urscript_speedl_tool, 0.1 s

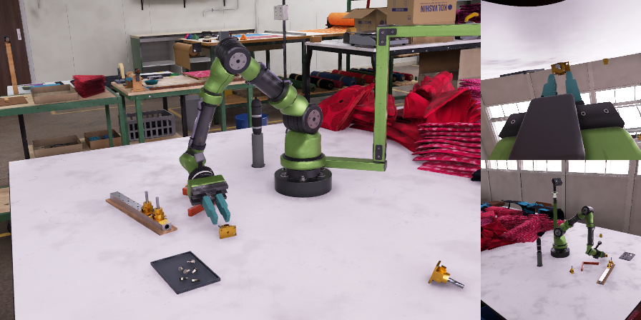R -71 503 1212, 36 43 -83, 92 0 39, 21. Camera 540, -1 29 96, 100 4 0

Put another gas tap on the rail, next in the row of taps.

speedl(in_tool([0.023, -0.003, 0.022, 0.00, 0.00, 0.00]), a=5)
rq_move(197)
